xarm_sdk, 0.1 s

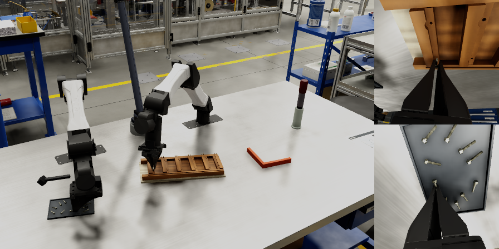R 394 -426 15, 0 0 -100, -95 31 0, 2. L 341 -108 46, 26 -21 -94, 63 78 0, 6. Camera 1417 -640 873, -75 47 -48, 52 85 2
right.set_servo_cartesian([394.1, -426.4, 15.2, 180.0, 0.1, -108.3])
right.set_gripper_position(19)
left.set_servo_cartesian([340.7, -107.5, 46.2, 180.0, 19.7, 140.8])
left.set_gripper_position(67)

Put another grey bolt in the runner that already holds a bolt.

right.set_servo_cartesian([394.1, -426.4, 15.1, 180.0, 0.1, -108.3])
right.set_gripper_position(0)
left.set_servo_cartesian([340.7, -107.5, 46.3, 180.0, 19.8, 140.8])
left.set_gripper_position(28)
